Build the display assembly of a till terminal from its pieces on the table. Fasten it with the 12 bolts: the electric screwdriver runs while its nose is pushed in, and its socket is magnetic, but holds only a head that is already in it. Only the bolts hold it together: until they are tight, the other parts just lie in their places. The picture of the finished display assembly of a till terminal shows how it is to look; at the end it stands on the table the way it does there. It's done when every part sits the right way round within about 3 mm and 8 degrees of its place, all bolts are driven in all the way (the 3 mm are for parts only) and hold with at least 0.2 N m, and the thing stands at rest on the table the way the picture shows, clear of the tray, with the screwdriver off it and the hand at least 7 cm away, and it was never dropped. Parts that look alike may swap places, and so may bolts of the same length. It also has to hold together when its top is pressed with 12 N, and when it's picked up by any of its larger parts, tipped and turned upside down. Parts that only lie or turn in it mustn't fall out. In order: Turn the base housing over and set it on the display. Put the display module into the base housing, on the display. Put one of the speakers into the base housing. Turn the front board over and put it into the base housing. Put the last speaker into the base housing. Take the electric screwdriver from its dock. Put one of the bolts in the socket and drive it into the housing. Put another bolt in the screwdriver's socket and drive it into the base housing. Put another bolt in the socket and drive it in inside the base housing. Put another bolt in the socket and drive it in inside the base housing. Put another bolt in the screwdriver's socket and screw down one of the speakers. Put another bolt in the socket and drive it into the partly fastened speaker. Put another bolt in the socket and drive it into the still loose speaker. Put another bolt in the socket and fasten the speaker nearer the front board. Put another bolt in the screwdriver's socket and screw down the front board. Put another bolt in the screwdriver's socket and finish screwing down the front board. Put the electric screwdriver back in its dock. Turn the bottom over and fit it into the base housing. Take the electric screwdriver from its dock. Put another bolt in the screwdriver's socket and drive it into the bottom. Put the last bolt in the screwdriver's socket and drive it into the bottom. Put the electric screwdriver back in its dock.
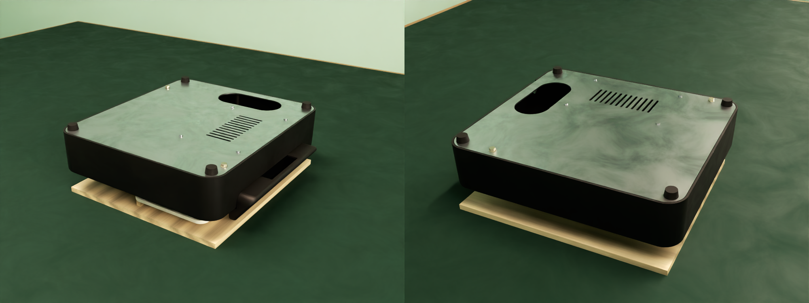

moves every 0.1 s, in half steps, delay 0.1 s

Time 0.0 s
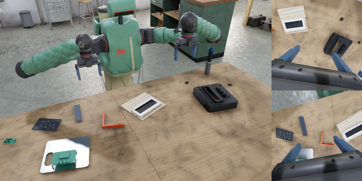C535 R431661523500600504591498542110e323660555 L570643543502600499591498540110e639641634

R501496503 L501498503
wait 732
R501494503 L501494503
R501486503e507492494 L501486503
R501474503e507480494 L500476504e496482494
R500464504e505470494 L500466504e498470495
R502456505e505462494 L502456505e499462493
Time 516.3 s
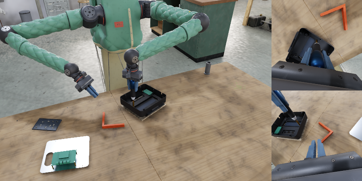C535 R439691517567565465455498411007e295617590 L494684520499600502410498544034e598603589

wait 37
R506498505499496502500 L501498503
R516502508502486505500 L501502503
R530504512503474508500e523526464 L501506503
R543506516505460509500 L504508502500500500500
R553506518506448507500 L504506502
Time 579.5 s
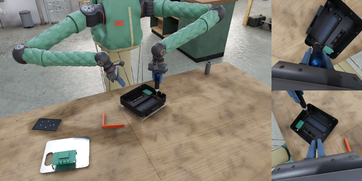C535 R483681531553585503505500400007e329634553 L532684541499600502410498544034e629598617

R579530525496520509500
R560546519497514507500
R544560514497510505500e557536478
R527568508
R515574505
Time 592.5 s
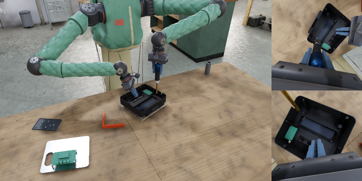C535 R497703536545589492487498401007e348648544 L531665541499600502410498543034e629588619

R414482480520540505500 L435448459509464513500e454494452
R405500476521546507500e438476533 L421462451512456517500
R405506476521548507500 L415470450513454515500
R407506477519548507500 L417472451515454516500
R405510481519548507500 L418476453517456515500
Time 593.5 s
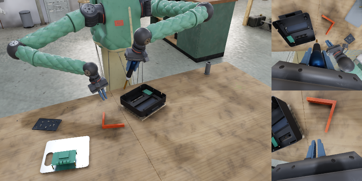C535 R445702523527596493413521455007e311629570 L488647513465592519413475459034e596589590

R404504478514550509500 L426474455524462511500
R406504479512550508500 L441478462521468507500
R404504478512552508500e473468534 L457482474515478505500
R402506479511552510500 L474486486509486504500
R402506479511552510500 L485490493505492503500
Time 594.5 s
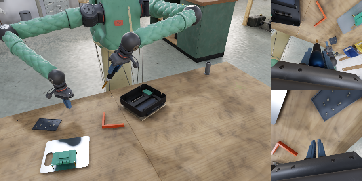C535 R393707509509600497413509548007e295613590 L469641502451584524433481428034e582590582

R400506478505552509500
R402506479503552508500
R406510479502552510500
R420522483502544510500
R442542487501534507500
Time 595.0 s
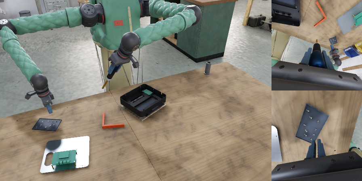C535 R364711501499600500451499587007e291607597 L469641502451584524433481428034e582590582

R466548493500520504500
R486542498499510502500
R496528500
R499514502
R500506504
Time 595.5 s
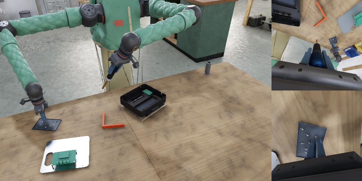C535 R357722499497600501463498593007e292610595 L469642502451584524433481428034e582590582

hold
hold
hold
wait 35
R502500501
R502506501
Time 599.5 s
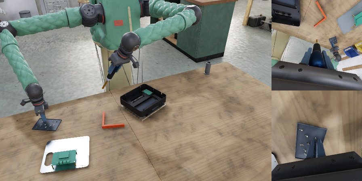C535 R357723500497600501463498593007e292610595 L469641502451584524433481428034e582590582

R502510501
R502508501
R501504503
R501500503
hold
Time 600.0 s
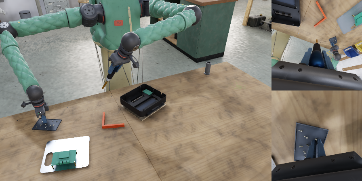C535 R357726499497600501463498593007e293612594 L469641502451584524433481428034e582590582

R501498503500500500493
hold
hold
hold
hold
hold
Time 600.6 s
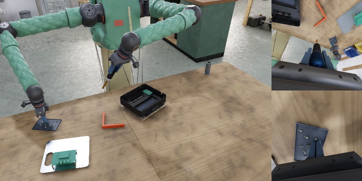C535 R357726499497600501463498593002e293612594 L469641502451584524433481428034e582590582

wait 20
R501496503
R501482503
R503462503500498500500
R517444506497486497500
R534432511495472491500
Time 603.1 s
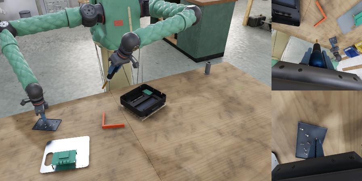C535 R358721499497600500461499592002e292610595 L469642502451584524433481428034e582590582

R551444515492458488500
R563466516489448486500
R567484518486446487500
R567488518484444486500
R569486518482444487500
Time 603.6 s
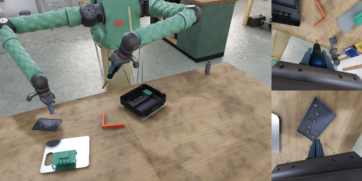C535 R373711503510599492426513566002e291606598 L469641502451584524433481428034e582590582

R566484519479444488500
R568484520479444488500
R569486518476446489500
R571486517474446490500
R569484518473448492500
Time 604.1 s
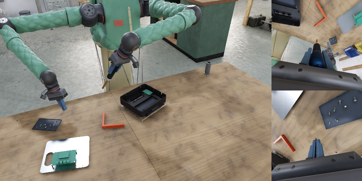C535 R394708509529594481405531509002e291606598 L469641502451584524433481428034e582590582

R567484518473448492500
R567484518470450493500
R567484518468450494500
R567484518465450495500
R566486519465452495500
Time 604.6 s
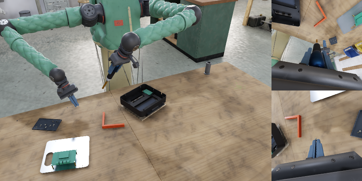C535 R412704513546585473416530455002e292609596 L469641502451584524433481428034e582590582

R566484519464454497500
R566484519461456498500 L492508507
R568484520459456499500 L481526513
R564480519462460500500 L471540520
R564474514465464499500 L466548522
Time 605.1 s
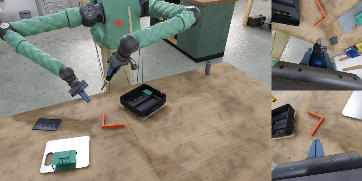C535 R428701517559574467442510419002e294612593 L466646503451584524433481428034e581591581

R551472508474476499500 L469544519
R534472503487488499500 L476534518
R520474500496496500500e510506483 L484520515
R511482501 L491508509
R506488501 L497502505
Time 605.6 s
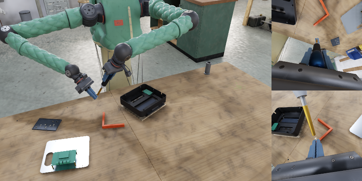C535 R438694518564569465455496411002e296615589 L459657507451584524433481428034e579596579

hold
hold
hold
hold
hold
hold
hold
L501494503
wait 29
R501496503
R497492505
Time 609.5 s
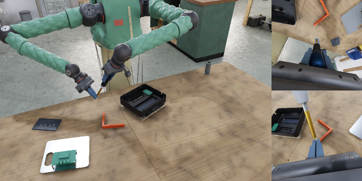C535 R438694518564569465455497411002e296616589 L459657507451584524433481428034e579597579

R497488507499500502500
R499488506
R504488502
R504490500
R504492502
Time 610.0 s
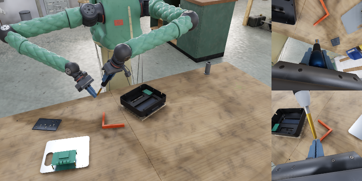C535 R438692518564569465455496411002e296615589 L459657507451584524433481428034e579597579

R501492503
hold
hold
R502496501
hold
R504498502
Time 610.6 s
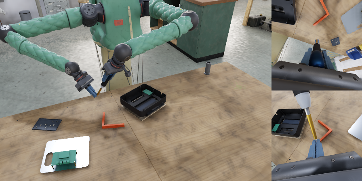C535 R438691517563569465455496411002e296615589 L459657507450584523433481428034e579597579

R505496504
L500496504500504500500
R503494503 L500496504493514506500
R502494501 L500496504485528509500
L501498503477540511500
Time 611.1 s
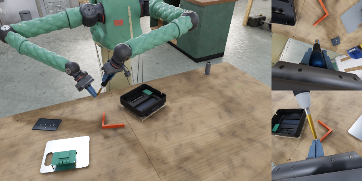C535 R439691518563569465455496411002e296615589 L459657507451584524428477434034e579598579

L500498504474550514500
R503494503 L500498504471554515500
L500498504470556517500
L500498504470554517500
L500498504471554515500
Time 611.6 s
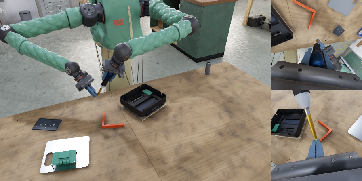C535 R439691518563569465455496411002e296615589 L458657507451584525413456477034e579604579

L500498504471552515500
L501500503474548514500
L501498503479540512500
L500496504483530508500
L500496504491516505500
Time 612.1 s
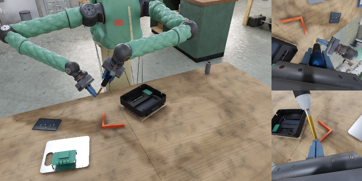C535 R439691517563569465455496411001e296615589 L458657506452584526421446529034e579611579

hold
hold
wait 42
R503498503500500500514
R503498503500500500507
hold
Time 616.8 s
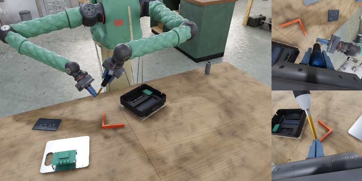C535 R439691518563569466455496411005e296615589 L458657506453584526424446537034e579612579

R501496503
L508488502
L518474499498500499500
L538468504495500491500
L563474516490500480500
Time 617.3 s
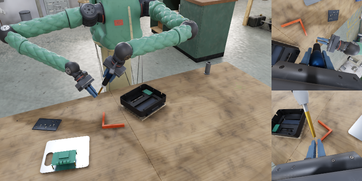C535 R439691517563569465455496411007e296615589 L460654506454585525424447537034e580611579

L581486529485500471500
L591494538483500466500
L592500540483502466500
L594504539484502464500
L585514535485500466500e528450524
